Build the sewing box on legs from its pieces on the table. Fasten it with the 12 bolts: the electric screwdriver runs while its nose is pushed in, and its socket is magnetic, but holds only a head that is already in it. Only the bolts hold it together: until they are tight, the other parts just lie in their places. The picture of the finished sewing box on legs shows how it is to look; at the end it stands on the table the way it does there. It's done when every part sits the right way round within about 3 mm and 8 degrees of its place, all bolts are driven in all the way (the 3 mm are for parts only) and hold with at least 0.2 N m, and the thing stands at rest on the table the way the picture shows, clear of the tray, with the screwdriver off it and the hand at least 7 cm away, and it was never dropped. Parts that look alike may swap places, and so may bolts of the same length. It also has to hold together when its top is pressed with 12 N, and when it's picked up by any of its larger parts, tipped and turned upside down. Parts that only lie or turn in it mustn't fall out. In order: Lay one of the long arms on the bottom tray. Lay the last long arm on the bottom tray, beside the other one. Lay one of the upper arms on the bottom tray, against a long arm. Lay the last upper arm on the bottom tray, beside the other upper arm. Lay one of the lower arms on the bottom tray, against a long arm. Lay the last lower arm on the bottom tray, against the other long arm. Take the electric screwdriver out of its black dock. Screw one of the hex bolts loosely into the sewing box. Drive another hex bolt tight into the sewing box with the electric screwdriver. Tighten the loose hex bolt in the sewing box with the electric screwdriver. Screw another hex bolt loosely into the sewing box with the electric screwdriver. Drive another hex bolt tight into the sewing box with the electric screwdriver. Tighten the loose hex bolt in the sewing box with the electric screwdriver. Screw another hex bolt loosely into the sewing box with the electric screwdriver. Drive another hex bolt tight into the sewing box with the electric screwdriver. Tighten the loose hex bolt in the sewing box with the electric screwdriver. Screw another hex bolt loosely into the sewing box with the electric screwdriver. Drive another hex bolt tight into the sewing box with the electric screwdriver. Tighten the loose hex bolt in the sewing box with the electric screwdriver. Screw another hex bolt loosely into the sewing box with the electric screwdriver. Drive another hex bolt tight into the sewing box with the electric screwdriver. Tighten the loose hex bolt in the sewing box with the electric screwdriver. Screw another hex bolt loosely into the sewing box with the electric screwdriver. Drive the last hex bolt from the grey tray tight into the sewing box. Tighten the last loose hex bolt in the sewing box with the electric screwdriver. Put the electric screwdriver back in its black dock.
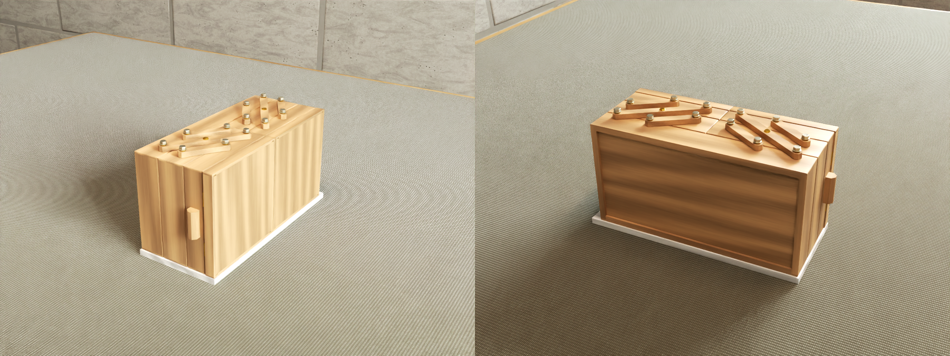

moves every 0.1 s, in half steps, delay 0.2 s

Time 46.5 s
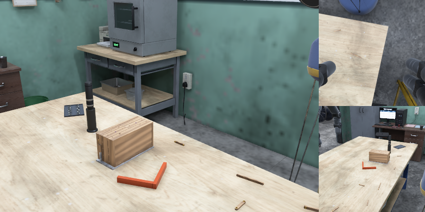C522 R648522375500600500580500441110t500430677i515562678m485562678e587407464

R469594494500472502500t500508500i500488500m500488500e478542478
R469594494498472502500t500509499i500488496m500488496
R469594494498472500500t500509500i500488491m500488491
R469594492498472500500t500510499i500488484m500488484e480544476
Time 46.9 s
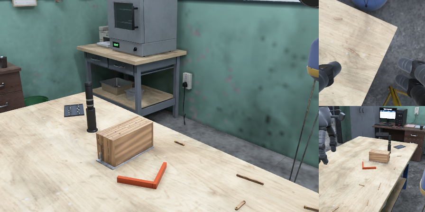C522 R641543373500600500591500459086t500439677i515548678m485548678e582417459

R469594492498472500500t500509500i500489486m500489486
R469594494498472502500t500512493i500489491m500489491
R468596496498472502500t500512488i500490496m500490496e488548475
R470594496498472500500t500512484i500498499m500498499
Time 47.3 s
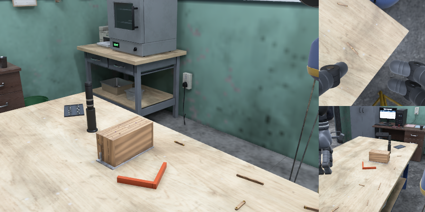C522 R633564372500600500598500480058t500452675i515533661m485533661e578427453

R471594494500472500500t500512488i500496500m500496500
R469596492498474502500t500509493
R469598492498474502500t500507498i500497500m500497500e468586478
R469598494498472500500t500505500e446614482
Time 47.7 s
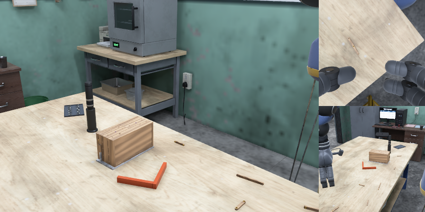C522 R625589370500600500600500503035t500469658i515527660m485527660e576439447

R469596494498472500500t500496503i500497499m500497499e450616485
R469594494498472502500t500502500i500499500m500499500e459610488
R469592492498472502500e465608491
R469592494498472502500i500501500m500501500e464612497
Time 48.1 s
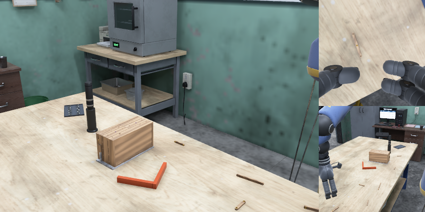C522 R619608368501600500597499522033t500469660i515525660m485525660e566462444

R469590494498474502500
R471586494500476502500e484588497
R477572494500478502500e484584501
R482558499498484502500
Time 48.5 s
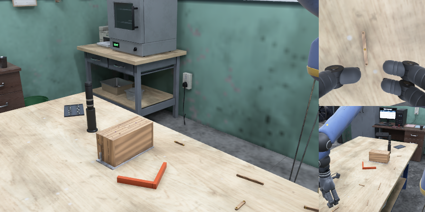C522 R611630366501600501590499544030t500472658i515525660m485525660e561483443

R486536499498490502500
hold
R500498498
hold
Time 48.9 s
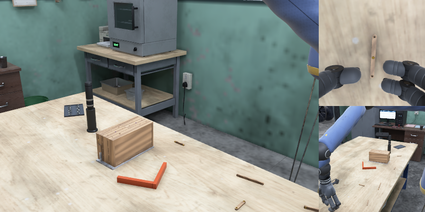C522 R609637366500600500587500549030t500472658i515525660m485525660e560491443

R502498500
hold
hold
hold
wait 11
